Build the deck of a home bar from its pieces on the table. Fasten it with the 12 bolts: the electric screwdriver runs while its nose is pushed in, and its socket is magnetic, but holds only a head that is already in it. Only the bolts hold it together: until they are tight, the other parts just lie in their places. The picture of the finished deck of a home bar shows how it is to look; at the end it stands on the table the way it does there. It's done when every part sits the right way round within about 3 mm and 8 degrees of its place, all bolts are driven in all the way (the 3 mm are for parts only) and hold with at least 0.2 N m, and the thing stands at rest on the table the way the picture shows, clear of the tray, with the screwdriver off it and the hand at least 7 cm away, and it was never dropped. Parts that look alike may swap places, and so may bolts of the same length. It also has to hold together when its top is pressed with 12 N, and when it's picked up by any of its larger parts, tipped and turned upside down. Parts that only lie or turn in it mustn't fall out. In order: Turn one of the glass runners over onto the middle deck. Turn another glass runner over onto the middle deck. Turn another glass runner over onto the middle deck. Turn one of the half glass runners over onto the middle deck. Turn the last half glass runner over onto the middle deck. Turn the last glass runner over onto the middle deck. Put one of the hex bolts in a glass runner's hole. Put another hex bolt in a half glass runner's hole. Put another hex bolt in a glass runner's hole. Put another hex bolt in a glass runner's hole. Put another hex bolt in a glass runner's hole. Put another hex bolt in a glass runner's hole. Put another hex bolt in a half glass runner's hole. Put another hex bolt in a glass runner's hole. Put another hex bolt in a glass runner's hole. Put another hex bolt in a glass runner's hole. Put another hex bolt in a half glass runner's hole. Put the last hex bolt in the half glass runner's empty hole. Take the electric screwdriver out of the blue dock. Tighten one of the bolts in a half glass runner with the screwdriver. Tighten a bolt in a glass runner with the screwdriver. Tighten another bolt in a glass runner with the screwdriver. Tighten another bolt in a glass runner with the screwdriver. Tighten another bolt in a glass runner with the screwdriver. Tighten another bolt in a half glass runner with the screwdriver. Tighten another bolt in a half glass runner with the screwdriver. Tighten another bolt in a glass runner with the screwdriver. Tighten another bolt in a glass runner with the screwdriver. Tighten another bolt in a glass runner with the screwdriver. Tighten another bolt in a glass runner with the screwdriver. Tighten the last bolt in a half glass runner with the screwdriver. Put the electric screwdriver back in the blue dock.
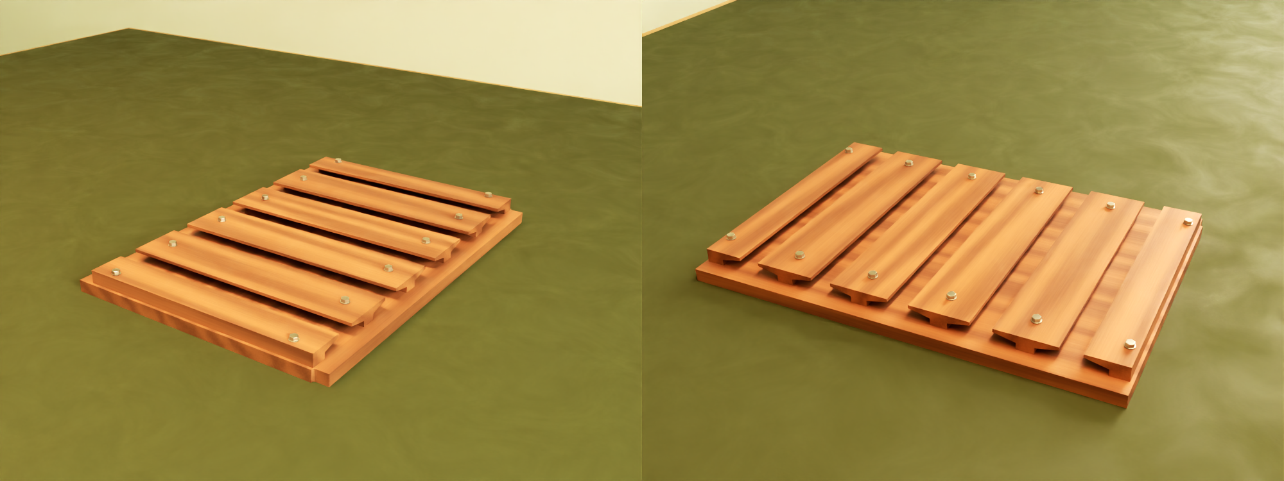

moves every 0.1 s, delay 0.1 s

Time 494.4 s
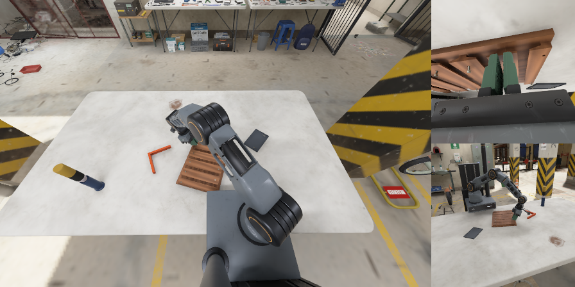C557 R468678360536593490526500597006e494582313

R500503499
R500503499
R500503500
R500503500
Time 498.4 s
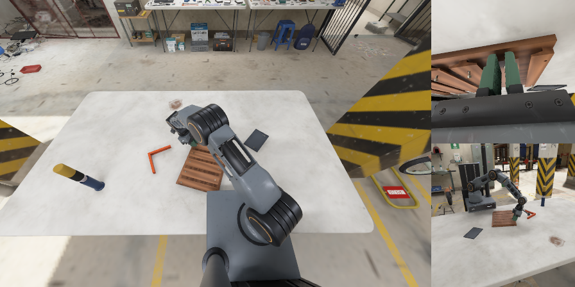C557 R468680360536593490526500597010e494583313

hold
hold
hold
hold
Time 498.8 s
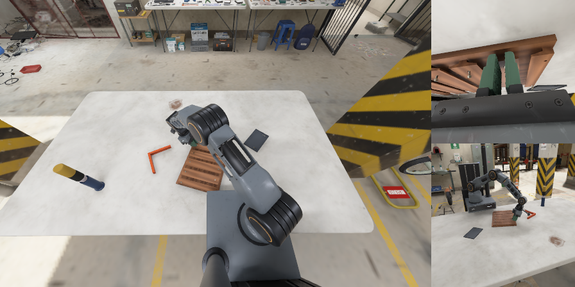C557 R468680360536593490526500597010e494583313

hold
hold
hold
hold
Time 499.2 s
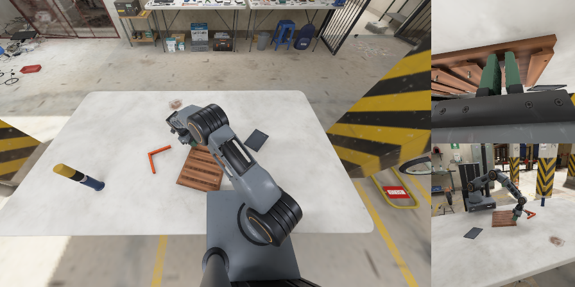C557 R468680360536593490526500597010e494583313

hold
hold
hold
hold
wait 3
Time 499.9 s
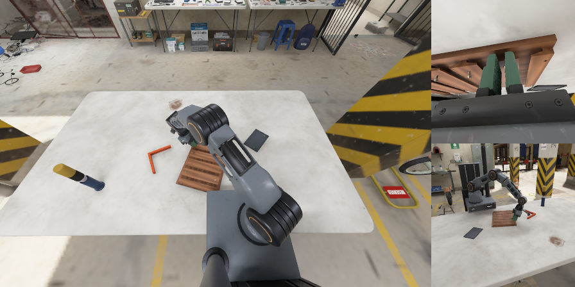C557 R468680360536593490526500597010e494583313

hold
hold
hold
hold
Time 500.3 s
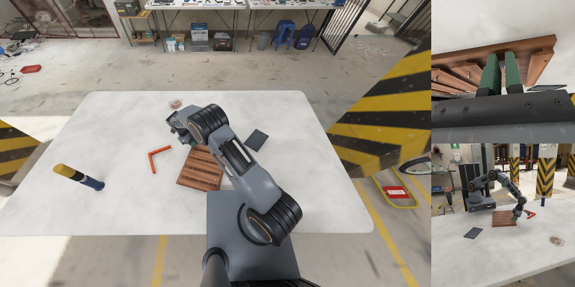C557 R468680360536593490526500597010e494583313

hold
hold
hold
hold
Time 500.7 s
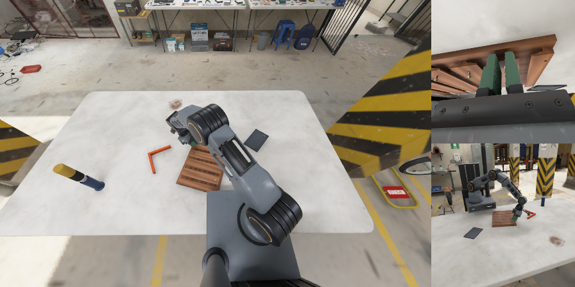C557 R468680360536593490526500597010e494583313

hold
hold
hold
hold
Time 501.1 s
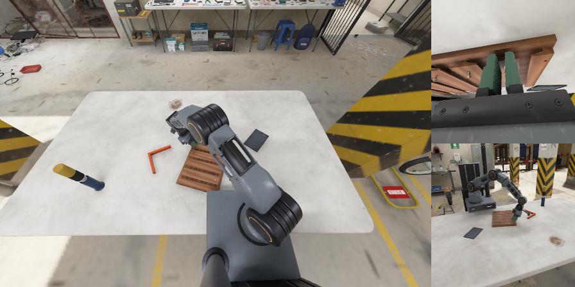C557 R468680360536593490526500597010e494583313

hold
hold
hold
hold
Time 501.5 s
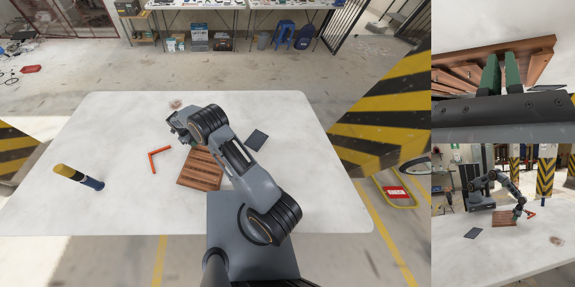C557 R468680360536593490526500597010e494583313

hold
hold
hold
hold
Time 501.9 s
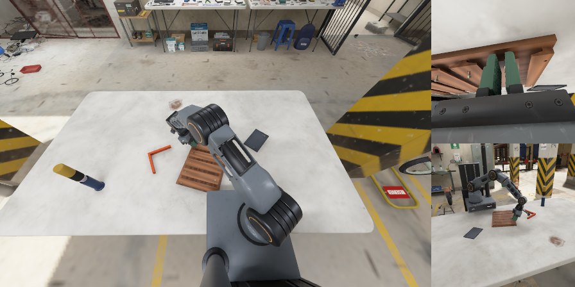C557 R468680360536593490526500597010e494583313

hold
hold
hold
hold
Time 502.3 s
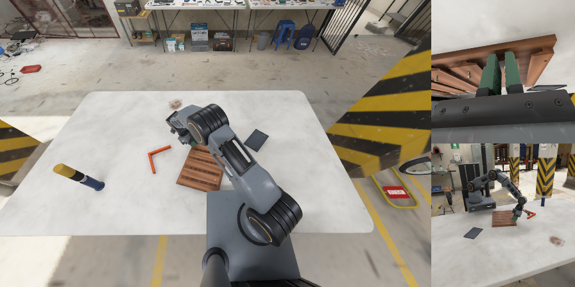C557 R468680360536593490526500597010e494583313

hold
R500497500
R500494501
R505487502501501501500
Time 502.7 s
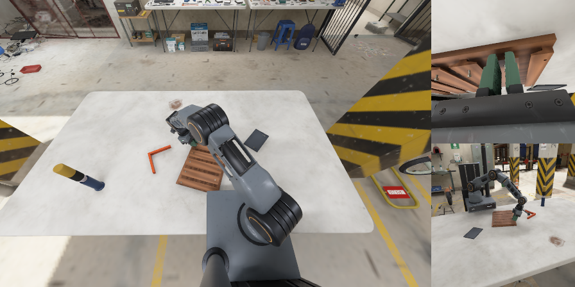C557 R468680360536593490526500597010e494583313

R513481503502502504500
R525480506505503508500
R537484509508505512500
R545488511509506515500
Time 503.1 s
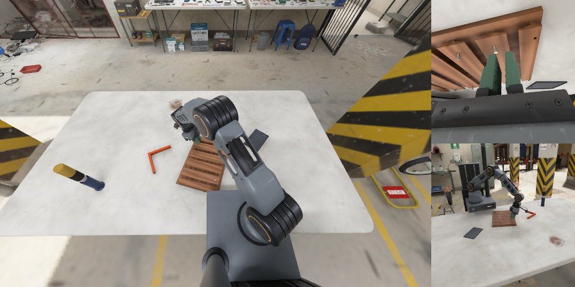C557 R475673362529596494529497596010e499574312

R549490511509506516500
R549492511509506515500
R548495510510506515500
R548497510510506515500
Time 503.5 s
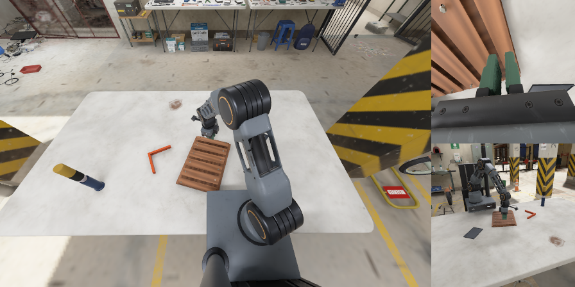C557 R493670366509600504537493592010e515561309

R550498510510506515500
R547498509509506515500
R541499508508505513500
R539500507507505512500
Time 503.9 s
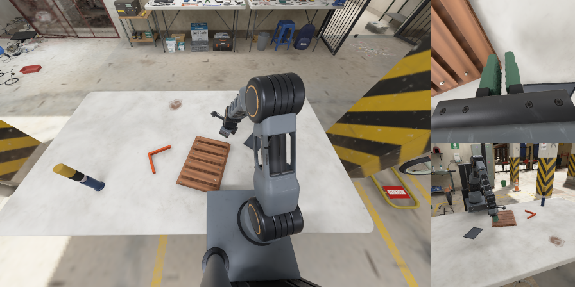C557 R515669370485597519548491587010e530555308

R538501506507504511500
R539501506508504512500
R542501507509505513500
R546502508509506514500
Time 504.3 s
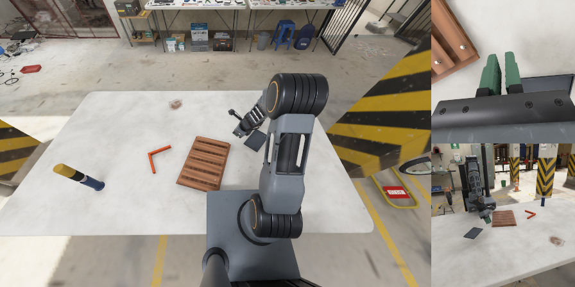C557 R528669372471591529555491583010e542554308

R548503509510506515500
R549504510510506516500
R549505510510506515500
R550506510510506515500
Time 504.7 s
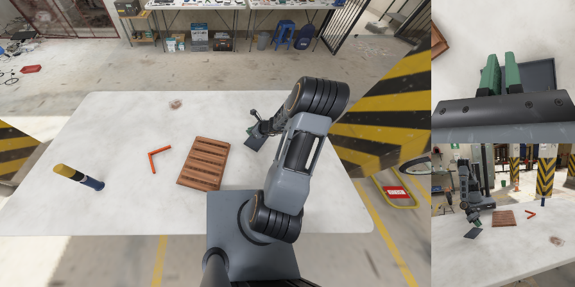C557 R550670377454576545565494576010e557559311

R549507509510506515500
R543509508509505513500
R533511506507504511500
R522513503504503507500
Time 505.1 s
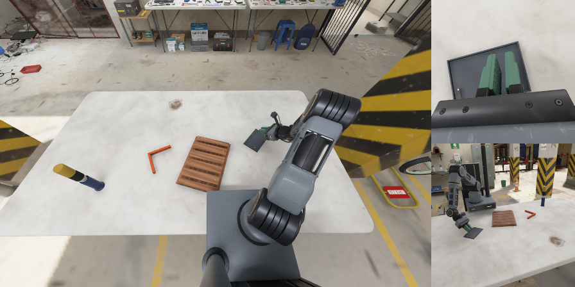C557 R569673380444559558571498570010e573570314

R512513501502502504500
R504509501
hold
R500501500
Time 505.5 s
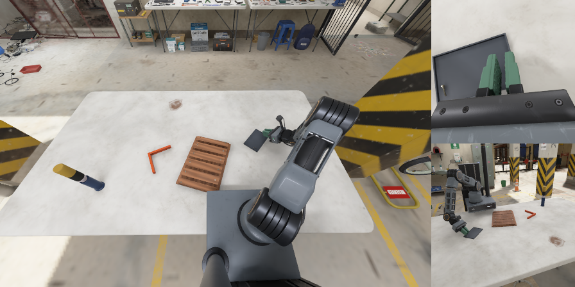C557 R574678381442554561573500569010e579577315

hold
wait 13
R500502500
R500504501500499500500
R500506501
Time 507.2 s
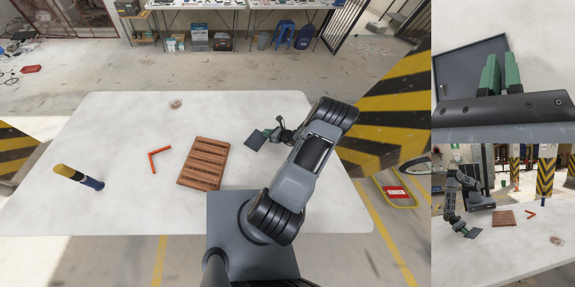C557 R574678381442555561573500569010e579578315

R500506500
hold
R500501499
R499501499
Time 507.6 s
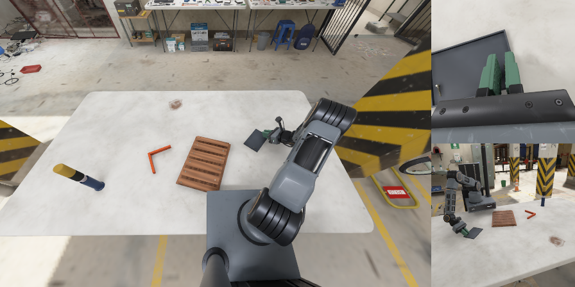C557 R574680381442555560572500569010e580579316

R499501499
R499501499
R500501498
R500502498
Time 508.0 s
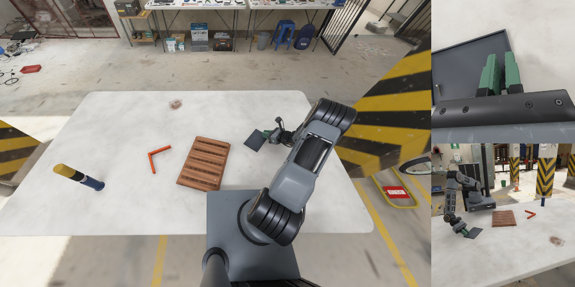C557 R574681381442555560572500569010e580579316

hold
R500501500
R500500500500500500490
hold
